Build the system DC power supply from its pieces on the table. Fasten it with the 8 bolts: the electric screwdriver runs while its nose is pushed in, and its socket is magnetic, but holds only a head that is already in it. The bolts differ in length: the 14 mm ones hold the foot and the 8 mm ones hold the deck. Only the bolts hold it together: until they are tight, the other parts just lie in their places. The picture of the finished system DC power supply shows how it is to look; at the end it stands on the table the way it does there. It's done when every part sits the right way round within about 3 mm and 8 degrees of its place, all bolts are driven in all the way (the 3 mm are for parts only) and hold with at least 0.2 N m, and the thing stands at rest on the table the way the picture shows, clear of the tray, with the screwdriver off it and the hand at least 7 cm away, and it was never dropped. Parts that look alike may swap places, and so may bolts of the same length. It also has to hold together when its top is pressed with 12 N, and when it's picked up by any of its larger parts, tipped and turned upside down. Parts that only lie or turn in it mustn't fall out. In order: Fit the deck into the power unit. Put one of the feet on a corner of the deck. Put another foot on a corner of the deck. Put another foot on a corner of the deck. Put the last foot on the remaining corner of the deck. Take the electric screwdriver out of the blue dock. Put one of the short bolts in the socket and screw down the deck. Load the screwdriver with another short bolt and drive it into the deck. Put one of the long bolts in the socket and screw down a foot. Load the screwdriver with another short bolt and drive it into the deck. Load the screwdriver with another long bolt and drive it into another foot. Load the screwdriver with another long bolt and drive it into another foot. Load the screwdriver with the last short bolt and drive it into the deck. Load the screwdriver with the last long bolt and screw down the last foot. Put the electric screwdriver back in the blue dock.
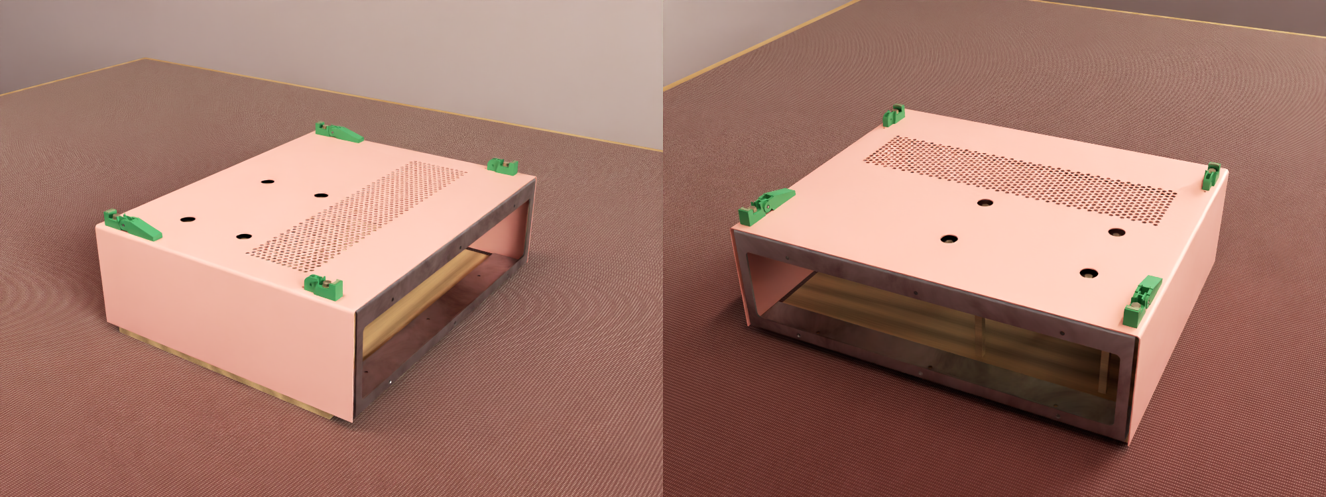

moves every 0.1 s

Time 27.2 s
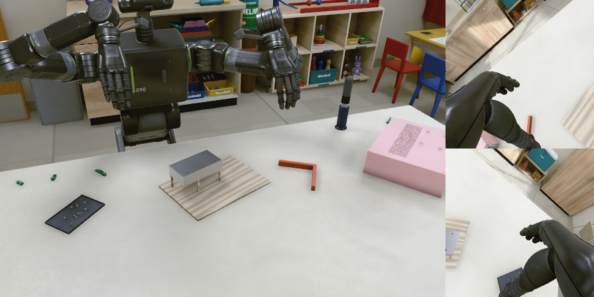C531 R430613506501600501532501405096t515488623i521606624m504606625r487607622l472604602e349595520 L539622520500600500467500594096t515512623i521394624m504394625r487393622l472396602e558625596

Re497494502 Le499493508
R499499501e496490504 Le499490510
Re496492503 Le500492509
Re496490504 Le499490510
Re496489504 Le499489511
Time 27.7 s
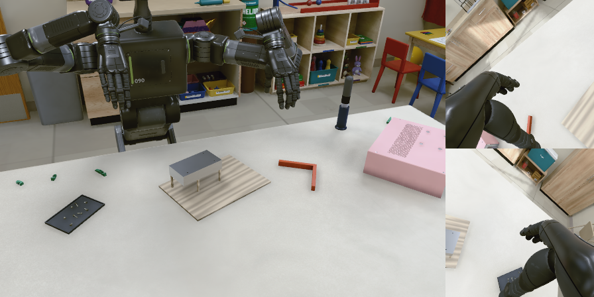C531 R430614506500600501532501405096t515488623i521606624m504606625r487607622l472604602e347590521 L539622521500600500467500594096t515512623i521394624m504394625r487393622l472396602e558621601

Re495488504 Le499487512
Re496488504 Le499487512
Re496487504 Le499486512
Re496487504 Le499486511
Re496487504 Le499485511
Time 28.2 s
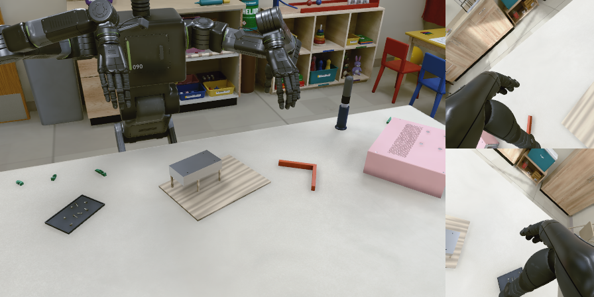C531 R430614506500600501532501405096t515488623i521606624m504606625r487607622l472604602e345584524 L539622521500600500467500594096t515512623i521394624m504394625r487393622l472396602e557614607

Re496486503 Le498484511
Re497486503 Le498484511
Re497486503 Le498484510
R499499501e497486502 Le498484510
Re498486502 L499499501e498484509
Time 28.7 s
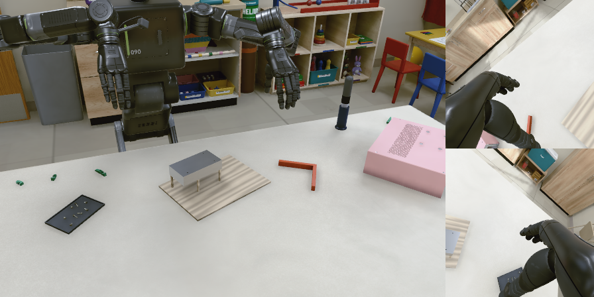C531 R430613506500600501532501405096t515488623i521606624m504606625r487607622l472604602e344576525 L539622521500600500467500595096t515512623i521394624m504394625r487393622l472396602e556605612

Re498488502 Le498485508
Re498488501 Le498486507
Re499489501 Le499487506
Re499490501 Le499488505
Le499489505
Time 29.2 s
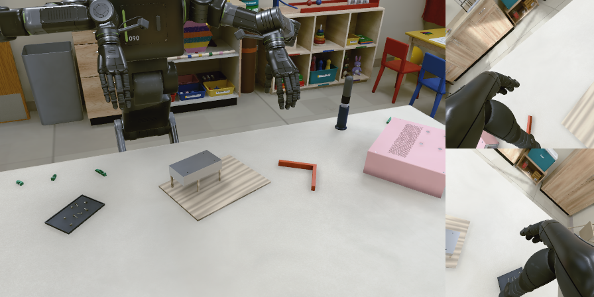C531 R430614506500600501532501405096t515488623i521606624m504606625r487607622l472604602e343571526 L539622521500600500467500594096t515512623i521394624m504394625r487393622l472396602e556598615

R499497501 L499497501e499489504
hold
Re500494500 Le500492503
L499498501
hold
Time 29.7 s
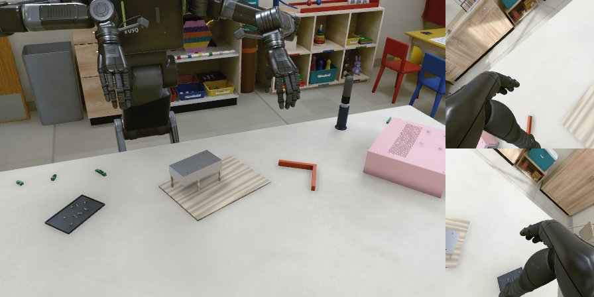C531 R430613506500600501532501405096t515488623i521606624m504606625r487607622l472604602e343567526 L539622521500600499467501594096t515512623i521394624m504394625r487393622l472396602e555594617

R499500501 Le499497501
hold
hold
hold
hold
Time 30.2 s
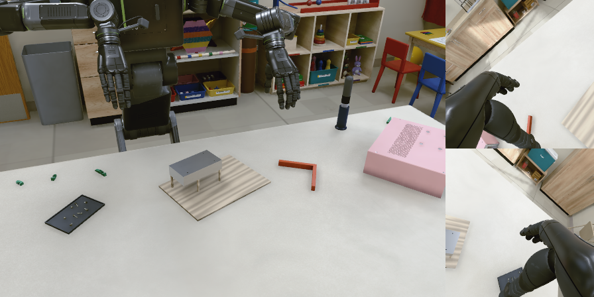C531 R430613506500600501532501405096t515488623i521606624m504606625r487607622l472604602e343566526 L539622521500600500467500594096t515512623i521394624m504394625r487393622l472396602e555593617

hold
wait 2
Lt502499500i500501500
Lt524484503i500506501m500503499r500501500
Lt552453493i501518496m500508497r500509499l500505502
Lt556423474i502521485m501514493r500519494l499518503
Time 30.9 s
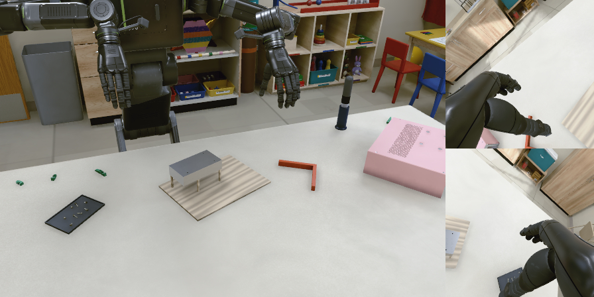C531 R430613506500600501532501405096t515488623i521606624m504606625r487607622l472604602e343566526 L539622521500600500467500594067t553486623i522408624m504400623r488399621l472399604e555593617

Lt526409455i502518483m501517488r499523488l498532496
Li501506487m501511491r499517487l497529489
Li500499495m500505495l498517486
Li500499496m500503497l498504491
Lt496496498i500500497m500502498r500502498
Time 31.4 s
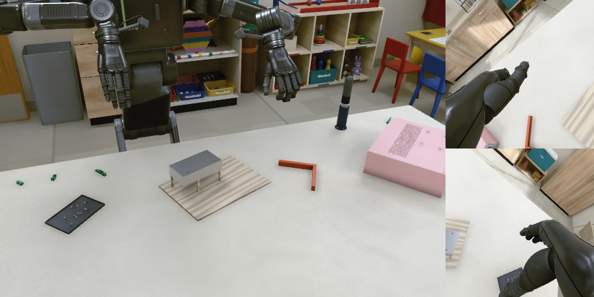C531 R430613506500600501532501405096t515488623i521606624m504606625r487607622l472604602e343566526 L539622521500600500467500594000t566406580i523419606m505415612r487420607l469432592e555593617

Lt497499501
Rt506503501i500498500 Lt499499499
Rt534525501i501491500m500495499r500497500l500499500
Rt556557488i501481493m501487494r500488498l500492503 Lt500499499
Rt551583468i502478483m501482489r499479491l498479501
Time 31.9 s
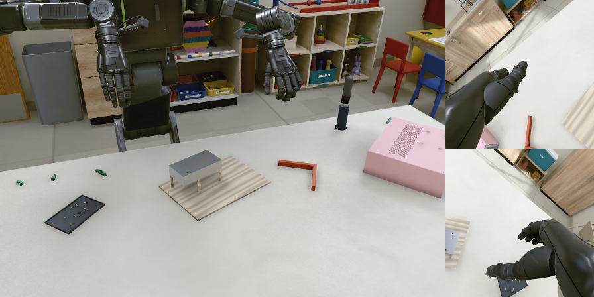C531 R430613506500600501532501405055t560523621i522590622m504596622r488598621l472599604e343566526 L539622521500600500467500594000t565405580i523419605m505416611r487422606l468431591e555593617

Rt520583457i501485482m501485488r499478486l497470492
Rt497555467i501496489r499485487l497473486
Rt488526484i500501496m500496496r500493492l498487488
Rt491511494i500501498
Rt495505498
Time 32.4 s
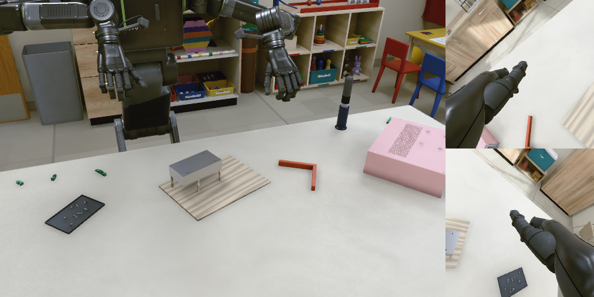C531 R430613506500600501532501405000t566594581i523581606m505584611r487578606l469569592e343566526 L539622521500600500467500594000t564404580i523419605m505416611r487422606l468431591e555593617

Rl499500499
Rt499501499
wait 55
B500502500
B501506500
B502511500
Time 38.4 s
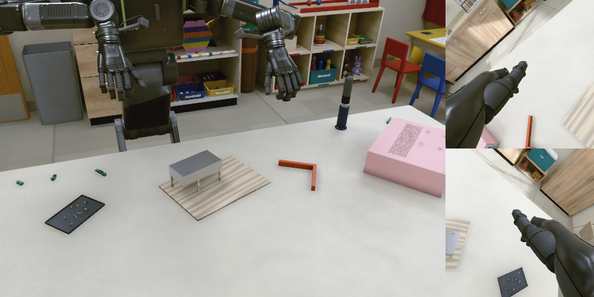C531 R431613506501600501532501405000t564596580i523581605m505584611r487578606l468569591e344566526 L539622521500600500467500594000t564404580i523419605m505416611r487422606l468431591e556593617

B502516500
B503521500
B504526499
B505530499
B505534500
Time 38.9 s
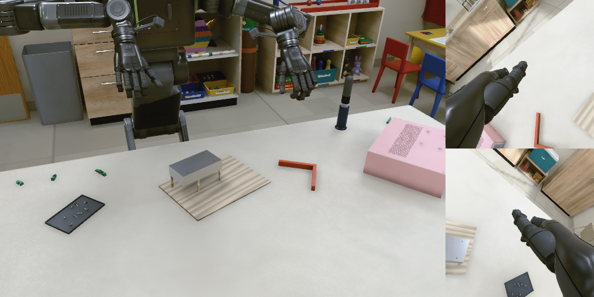C531 R443613508501600501531501405000t564596580i523581605m505584611r487578606l468569591e356566528 L551622523500600500467500595000t564404580i523419605m505416611r487422606l468431591e568593619

B506538500
B507543499
B507547499
B507550500
B508554500
